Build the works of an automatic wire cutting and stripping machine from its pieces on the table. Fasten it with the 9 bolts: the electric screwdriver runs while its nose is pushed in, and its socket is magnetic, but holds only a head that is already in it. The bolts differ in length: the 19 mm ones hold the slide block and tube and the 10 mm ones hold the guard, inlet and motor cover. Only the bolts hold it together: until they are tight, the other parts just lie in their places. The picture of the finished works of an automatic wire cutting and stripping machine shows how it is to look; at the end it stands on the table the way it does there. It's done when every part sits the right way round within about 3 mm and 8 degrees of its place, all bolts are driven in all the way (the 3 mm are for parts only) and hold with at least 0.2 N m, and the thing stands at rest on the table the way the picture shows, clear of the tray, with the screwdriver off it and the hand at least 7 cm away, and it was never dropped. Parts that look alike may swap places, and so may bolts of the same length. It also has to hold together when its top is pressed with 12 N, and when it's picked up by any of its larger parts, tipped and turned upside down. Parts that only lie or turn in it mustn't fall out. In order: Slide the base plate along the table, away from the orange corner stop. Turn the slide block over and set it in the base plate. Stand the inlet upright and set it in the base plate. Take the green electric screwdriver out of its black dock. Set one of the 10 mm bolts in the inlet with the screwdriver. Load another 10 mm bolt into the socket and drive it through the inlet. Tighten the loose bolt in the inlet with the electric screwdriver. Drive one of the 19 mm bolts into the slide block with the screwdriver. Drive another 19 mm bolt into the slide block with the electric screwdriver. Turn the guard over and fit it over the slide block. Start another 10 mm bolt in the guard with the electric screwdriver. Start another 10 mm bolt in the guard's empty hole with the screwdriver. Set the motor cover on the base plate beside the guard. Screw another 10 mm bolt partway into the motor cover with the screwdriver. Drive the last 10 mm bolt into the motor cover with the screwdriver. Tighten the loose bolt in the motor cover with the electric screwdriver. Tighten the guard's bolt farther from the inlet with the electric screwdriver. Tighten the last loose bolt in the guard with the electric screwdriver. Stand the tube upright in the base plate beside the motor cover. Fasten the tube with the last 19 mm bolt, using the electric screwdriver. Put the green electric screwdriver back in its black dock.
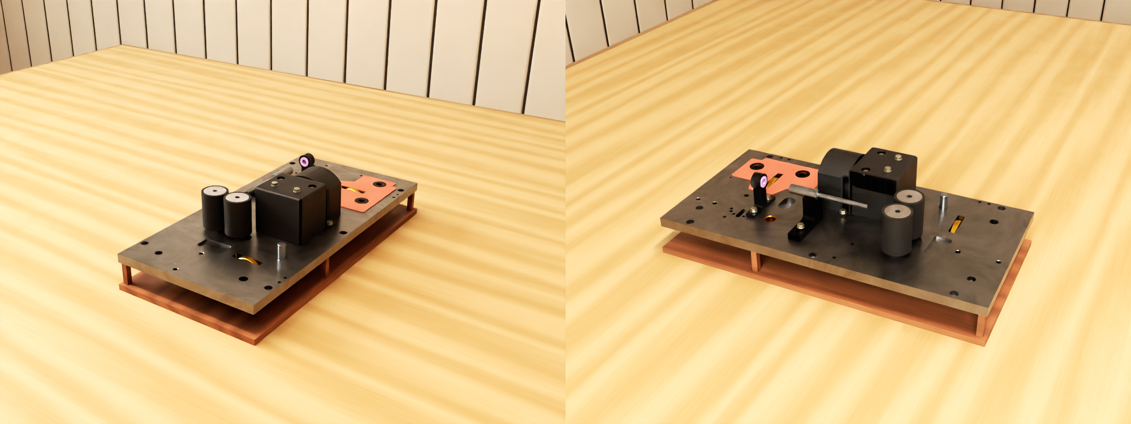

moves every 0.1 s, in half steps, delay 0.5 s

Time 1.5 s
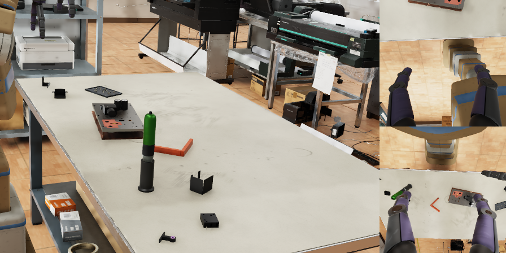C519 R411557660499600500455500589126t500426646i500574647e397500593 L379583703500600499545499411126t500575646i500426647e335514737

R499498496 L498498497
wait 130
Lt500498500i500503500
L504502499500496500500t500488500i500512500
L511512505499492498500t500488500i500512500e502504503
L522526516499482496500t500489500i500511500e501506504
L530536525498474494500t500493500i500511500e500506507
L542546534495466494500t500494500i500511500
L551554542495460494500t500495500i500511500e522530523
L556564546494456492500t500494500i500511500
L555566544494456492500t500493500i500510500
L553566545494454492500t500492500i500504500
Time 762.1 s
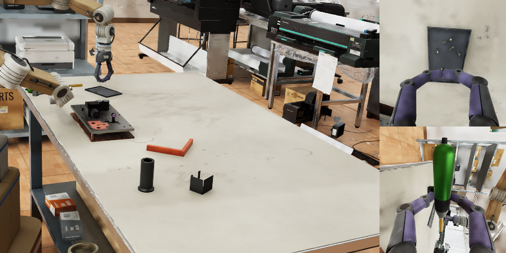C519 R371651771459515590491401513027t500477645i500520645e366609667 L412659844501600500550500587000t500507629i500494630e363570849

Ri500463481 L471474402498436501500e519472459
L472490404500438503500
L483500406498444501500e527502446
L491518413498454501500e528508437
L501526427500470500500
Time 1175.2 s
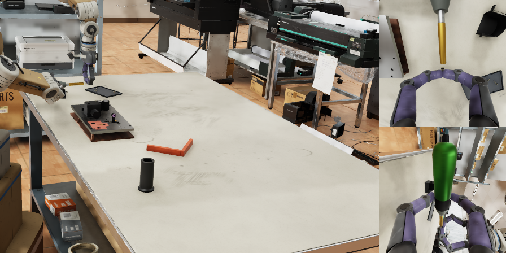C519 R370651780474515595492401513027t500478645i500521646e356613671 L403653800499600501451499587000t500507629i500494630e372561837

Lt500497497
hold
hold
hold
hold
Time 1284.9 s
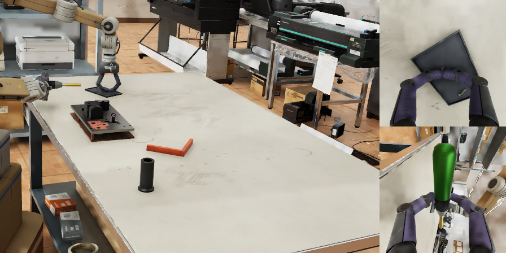C519 R366651781494516599495401515027t500478646i500521646e341625664 L418673847500600501409500459000t500507629i500494630e369583842

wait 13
Rt500529486
hold
hold
hold
hold
hold
L493492498
L492488499
L492478496500502500500
L491464491500506500500
L491442487500514500500
L490424480500522500500
L490408473500530500500e501442522
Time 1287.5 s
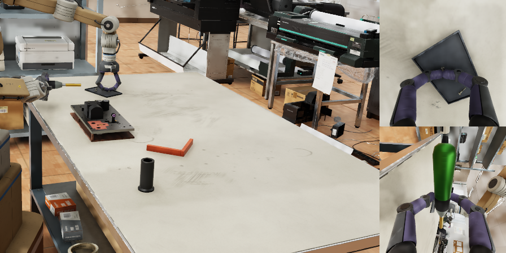C519 R366651781494516599495401515027t500478646i500521646e341625664 L418672847500600501409500459000t500507629i500494630e369583843

L486402463498540501500
L483404456500546503500
L484408445500552503500
L482418434500558503500e505418476
Re504498502 L480432428500562503500e505422469
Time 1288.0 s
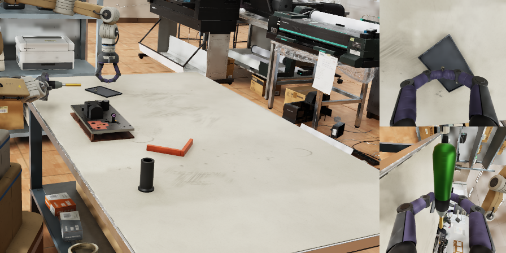C519 R366651781494515599495401515027t500478646i500521646e341625664 L418659844501600501405501470000t500507629i500494630e367578850

L474450417501568502500e505430459
L473470406501570502500e508442450
L470494401500572503500e510460443
L471510402498572501500
L475534412498570501500
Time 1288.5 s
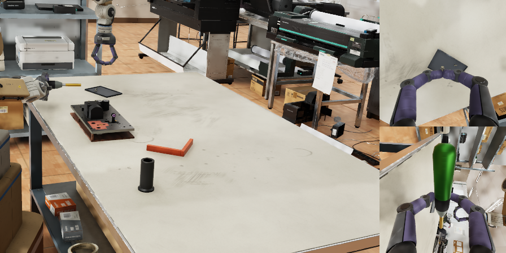C519 R366651781494515599495401515027t500478646i500521646e341626664 L414637831501600500401501515000t500507629i500494630e367558853

L480550418498570501500
L482560431498562501500
L482562444500554500500
L486552461500540500500
L490538473499528498500
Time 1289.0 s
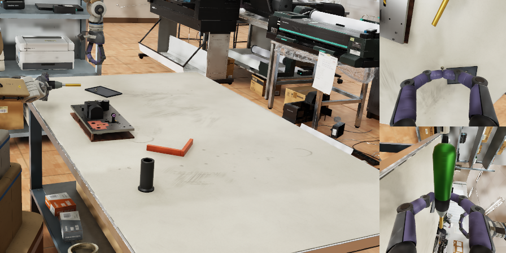C519 R366651780494515599495401515027t500478646i500521646e341625664 L408635808500600501429499571000t500507629i500494630e368545841

L495520486499516498500
L498506494
hold
L497498500
hold
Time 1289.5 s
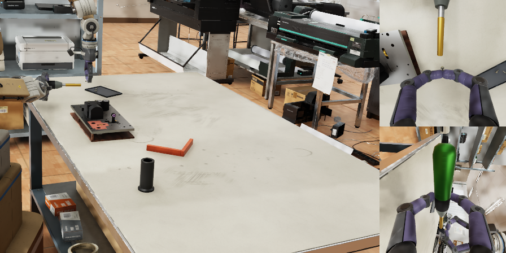C519 R366651780494515599495401515027t500478646i500521646e341625664 L405650793499600501469499595000t500507629i500494630e373553829

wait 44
L491500501
L484504502
L481504501
L484500499
L489498498
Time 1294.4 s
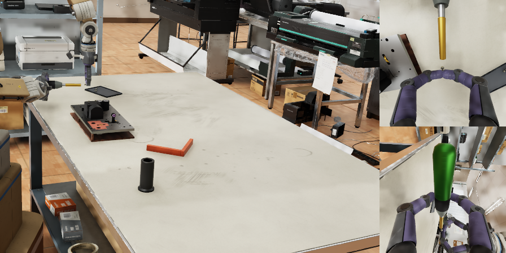C519 R366651780494515599495401515027t500478646i500521646e341625664 L405652792500600501474499597000t500507629i500494630e373555828

L493498498
L493498498
hold
hold
hold
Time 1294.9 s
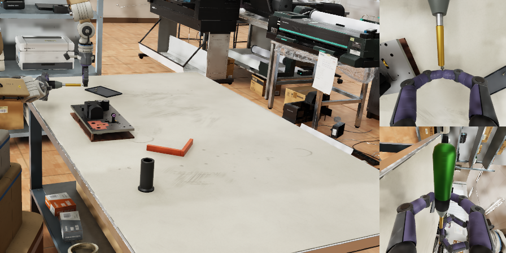C519 R366651780494515599495401515027t500478646i500521646e341625664 L402653792500600501474499597000t500507629i500494630e373555829

hold
hold
hold
hold
L496496498
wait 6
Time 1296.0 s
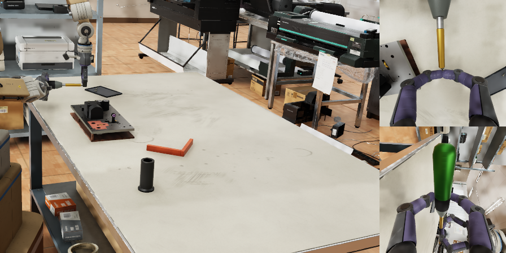C519 R366651780494515599495401515027t500478646i500521646e341625664 L401653791500600501474499597000t500507629i500494630e373555829

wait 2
L494498499
L493498498
L490496497
L490496497
R500496500499500498500 L492498499
R500494500485500496500
R500492500470500492500
R501490502462500488500
R501492502460500489500
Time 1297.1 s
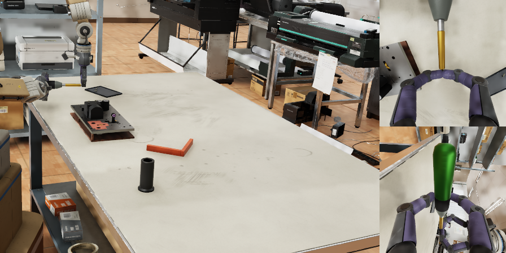C519 R366651780494515599495401515027t500478646i500521646e341625664 L400653791500600501474499597000t500507629i500494630e373555829

R501492502460502489500
R500492503460502489500
R500492503460500489500
R501492504459500491500
R501492504457500489500
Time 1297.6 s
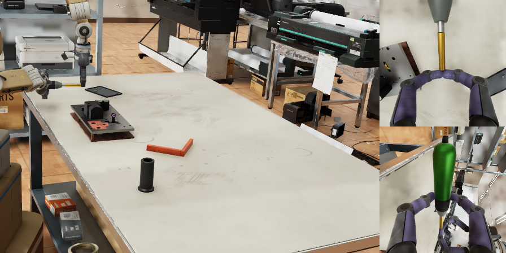C519 R366651780496536593490407535027t500478645i500521646e345622664 L400653791500600501474499597000t500507629i500494630e373555829

R500492503457500489500
R498492501460500489500
R498492501462502488500
R500492500474502492500 L493496498
hold
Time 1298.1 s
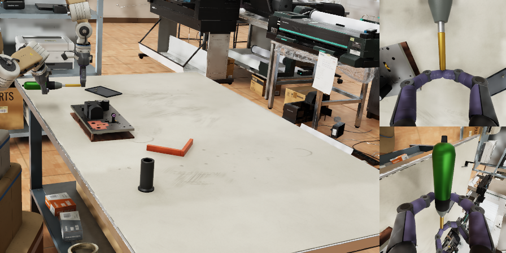C519 R366651781500566575483426565027t500478645i500521646e357613672 L400653791500600501474499597000t500507629i500494630e373555829

hold
hold
hold
hold
hold
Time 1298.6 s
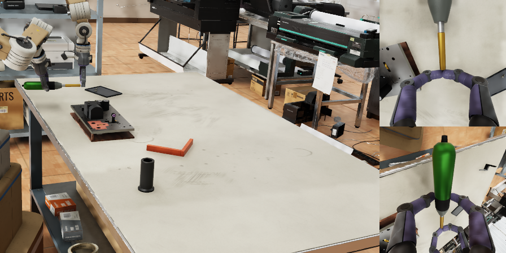C519 R365651781506584554478448583027t500478645i500521646e366600691 L400653791500600501474499597000t500507629i500494630e373555829

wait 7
L499498498
L503498500
L506498501
L508496501
L508496501
L506496501
L503496500
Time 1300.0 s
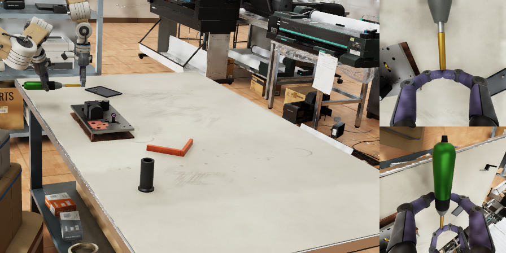C519 R366651781506584554478449583027t500478645i500521646e366599691 L400653791500600501474499597000t500507629i500494630e373555829

hold
hold
hold
hold
hold
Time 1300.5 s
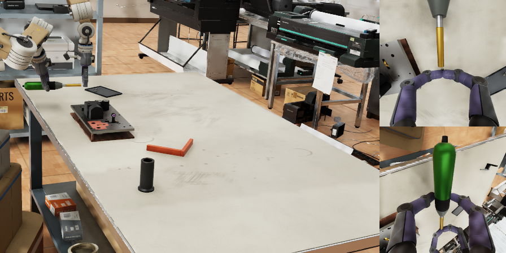C519 R366651781507584554478449583027t500478645i500521646e366599691 L402653791500600501474499597000t500507629i500494630e373556829

hold
hold
hold
hold
hold
hold
hold
hold
hold
hold
hold
hold
hold
hold
hold
Lt500497499
hold
Li500505496
hold
hold
Lt500498499i500505497
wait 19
L496496498
L492496496
L491498494
L492498496
hold
L495496496
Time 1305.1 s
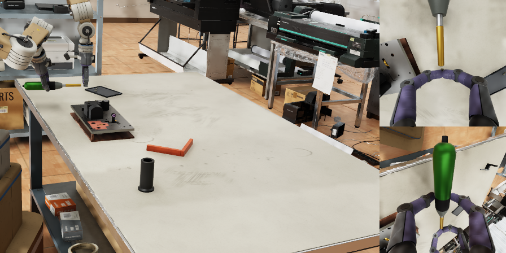C519 R366651781507584554478449583027t500478645i500521646e366599691 L402653791500600501474499597000t500506629i500493630e373556829

L495498496
hold
hold
L497496500
hold
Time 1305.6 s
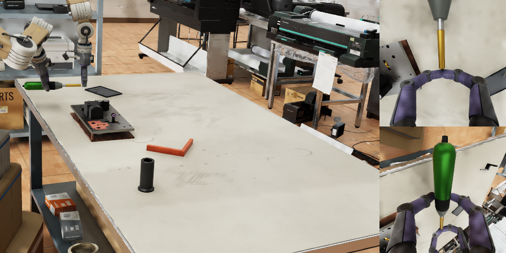C519 R366651781507584554478449583027t500478645i500521646e366599691 L401653791500600501474499597000t500506629i500493630e373556829

hold
hold
hold
L496496498
hold
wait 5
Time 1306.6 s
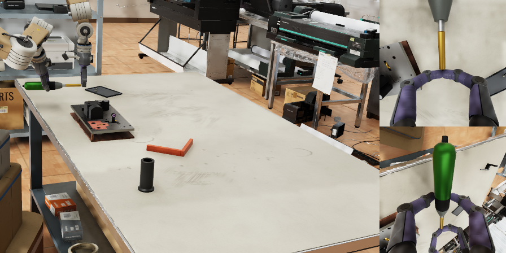C519 R366651781507584554478449583027t500478645i500521646e366599691 L401653790500600501474499597000t500506629i500493630e373556829

L494496499
hold
L492496499
R498496497510500503500
R499496496525500507500
R501498492536500508500
R503498490540500511500
R502498493541500509500
R502498496541500509500
R502500496541500509500
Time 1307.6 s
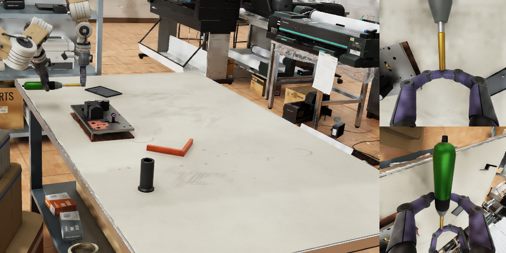C519 R366651781506583555478447582027t500478645i500521646e366600690 L400652791500600501474499597000t500506629i500493630e373555829

R502500496541500509500e454536454
R502500496541500509500
R502500496541500509500
R499502496541500509500
R498504497541500509500 Li500506496
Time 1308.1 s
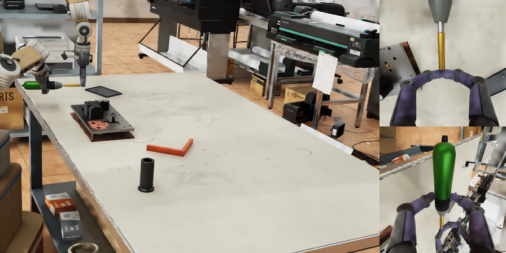C519 R366651780499561579484422560027t500478645i500521646e356614671 L400652790500600501474499597000t500506629i500493630e373555829

R499504498541500509500
R499502498540502508500
R497500500530502508500
R497498500515500504500 L496498501
hold
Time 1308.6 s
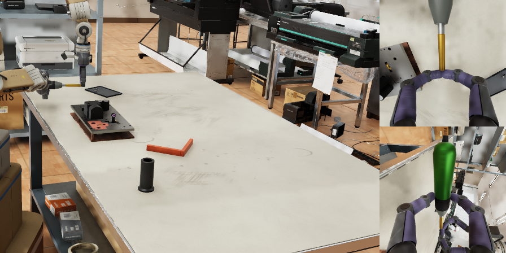C519 R366651780494529596492404528027t500478645i500521646e345622664 L400652790500600501474499597000t500506629i500493630e373555829

R498496501
hold
hold
hold
hold
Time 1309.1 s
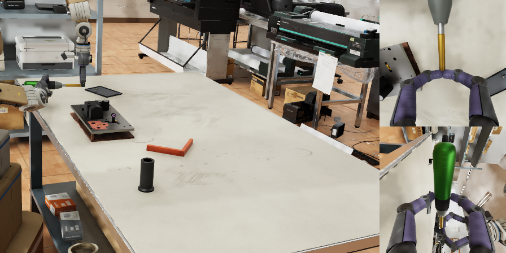C519 R366652780493501600499400501027t500478645i500521646e339627667 L400652790500600501474499597000t500506629i500494630e373555829

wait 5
Li500505497
Lt500499500i500502499
Lt500501500i500499500
Lt500504500i500497500
Lt500506500i500494500
Lt500509500i500492500
Lt500509501
Lt500504500
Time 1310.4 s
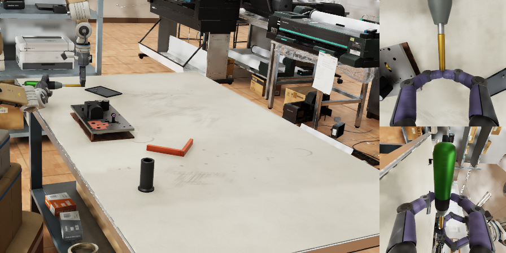C519 R366652780493501600499400500027t500478645i500521646e339627667 L400653790500600501474499597000t500506630i500493631e373556829

hold
Lt500498500
Lt500499500
L500498500
R497496500 L504498502
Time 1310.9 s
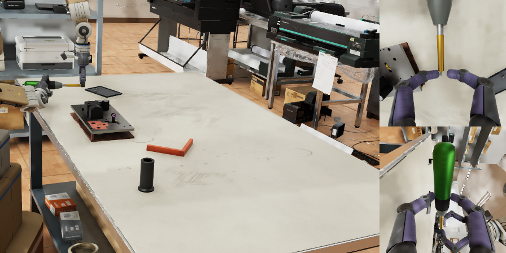C519 R366652780493501600499400500027t500478645i500521646e339627667 L400653790500600501474499597014t500517630i500486630e373556829

R494496499 L511498505
R489496498 L519496506
R482496496 L524496505
R478496494 L524496505
L515496504
